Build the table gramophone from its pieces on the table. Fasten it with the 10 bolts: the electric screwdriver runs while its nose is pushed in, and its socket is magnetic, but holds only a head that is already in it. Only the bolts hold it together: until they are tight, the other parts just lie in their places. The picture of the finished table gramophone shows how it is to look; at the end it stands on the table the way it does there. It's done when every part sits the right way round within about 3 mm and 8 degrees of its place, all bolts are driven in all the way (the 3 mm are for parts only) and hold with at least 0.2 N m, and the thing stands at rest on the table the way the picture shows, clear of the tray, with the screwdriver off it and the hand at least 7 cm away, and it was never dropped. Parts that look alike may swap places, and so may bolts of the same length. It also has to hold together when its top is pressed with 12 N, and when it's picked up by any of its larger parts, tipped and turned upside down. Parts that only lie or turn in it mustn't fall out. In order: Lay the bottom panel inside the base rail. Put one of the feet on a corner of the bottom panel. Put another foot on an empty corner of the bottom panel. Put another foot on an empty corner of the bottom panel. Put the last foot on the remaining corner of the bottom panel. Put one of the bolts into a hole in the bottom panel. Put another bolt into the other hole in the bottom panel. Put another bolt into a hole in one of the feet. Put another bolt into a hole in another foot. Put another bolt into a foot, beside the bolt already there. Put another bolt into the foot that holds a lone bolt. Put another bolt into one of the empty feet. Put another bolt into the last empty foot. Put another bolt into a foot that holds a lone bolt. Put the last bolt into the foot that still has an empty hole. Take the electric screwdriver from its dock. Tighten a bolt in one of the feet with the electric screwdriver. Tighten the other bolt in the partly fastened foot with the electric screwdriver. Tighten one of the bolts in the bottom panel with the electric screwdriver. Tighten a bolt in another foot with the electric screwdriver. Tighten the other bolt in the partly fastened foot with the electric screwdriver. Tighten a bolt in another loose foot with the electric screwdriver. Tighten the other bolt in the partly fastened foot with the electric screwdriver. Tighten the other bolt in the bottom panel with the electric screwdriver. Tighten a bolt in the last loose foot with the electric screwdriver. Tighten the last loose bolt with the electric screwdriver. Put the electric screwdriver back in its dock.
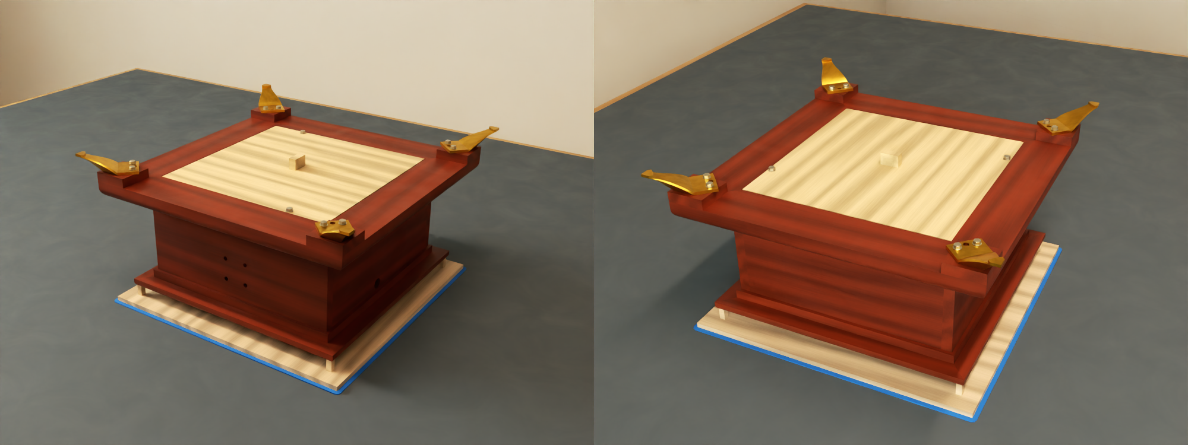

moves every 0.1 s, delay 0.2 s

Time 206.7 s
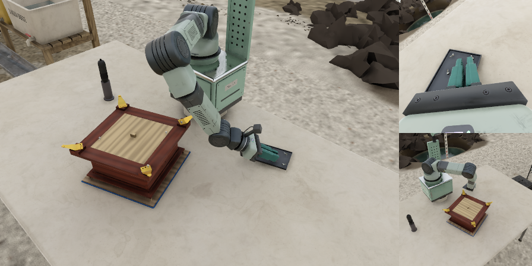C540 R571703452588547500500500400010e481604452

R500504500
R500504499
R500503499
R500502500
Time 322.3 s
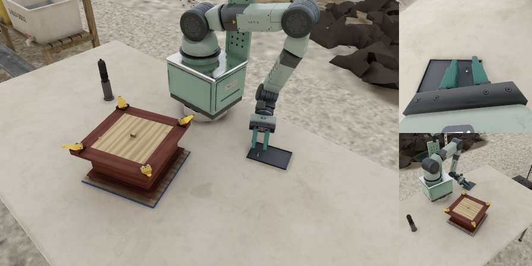C540 R556702459479547414403500524030e582595497

hold
hold
hold
hold
hold
R500500500500500500480
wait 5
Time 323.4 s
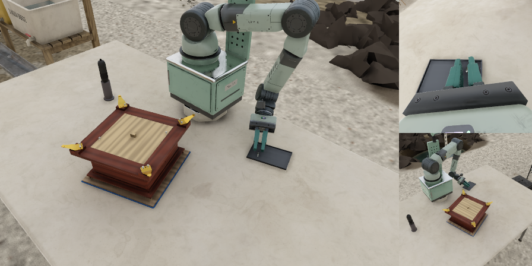C540 R556702459479547414403500524010e582595497

R500501500
R500502500
R500503500
R500504500
R500505501
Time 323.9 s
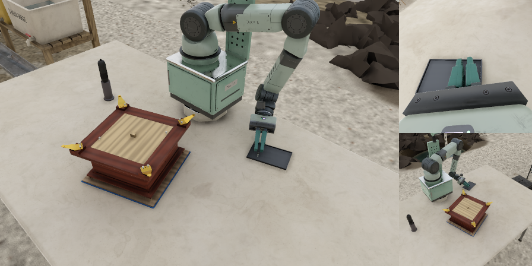C540 R556703459479547414403500524010e582596497

R500505501
R500505500
R500504500
R500502500
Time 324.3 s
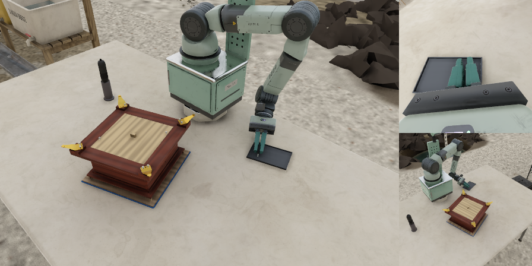C540 R556705460479547414403500524010e582598497

R500502500
R500502499
R500502499
R500500500
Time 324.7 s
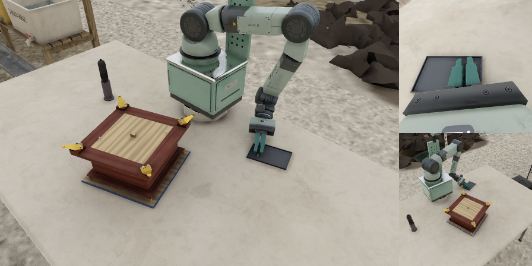C540 R556706459479547414403500524010e583599496

hold
hold
hold
hold
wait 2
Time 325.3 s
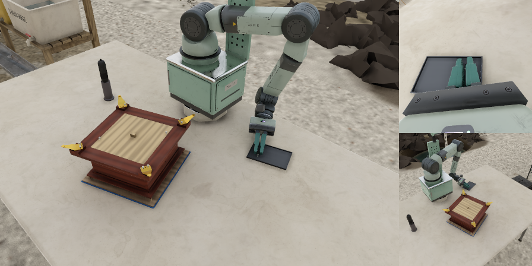C540 R556706459479547414403500524010e583599496

R500501500
R500501500500500500490
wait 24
R500500500
R500495500
R499487500
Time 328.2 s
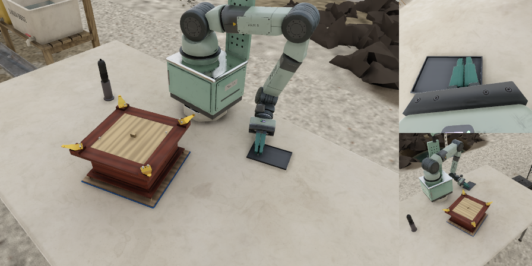C540 R556706459479547414403500524006e583599496

R496475501500502502500
R490461503501507505500
R483453504504512508500
R474455505506516510500
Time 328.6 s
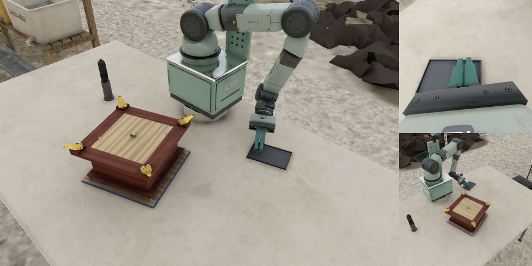C540 R555698460476547415403498526006e580588497

R466459506509519512500
R461464508511521513500
R459469509513521511500
R458473510514521509500
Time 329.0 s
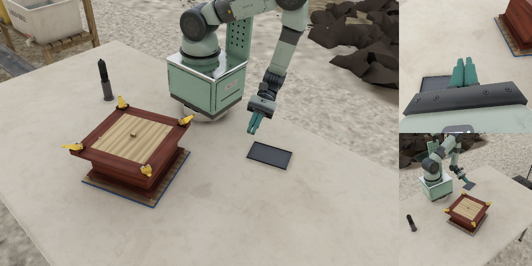C540 R543679462450550429414480547006e568567495

R457475511516522507500
R455478513517522505500
R455482514518521502500
R455484513519520500500
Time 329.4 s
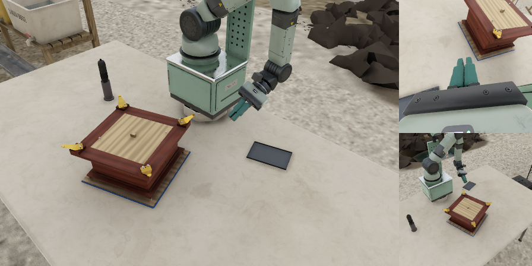C540 R525668467426554460435458564006e551554490

R455486511518519497500
R456487511517519494500
R456489511517518492500
R456491512516517489500
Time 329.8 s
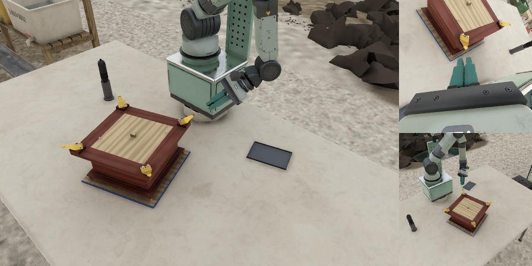C540 R505661472421562499453441566006e529545486

R455493513513517487500
R455494513512517485500
R457496512510515483500
R457498511507514481500
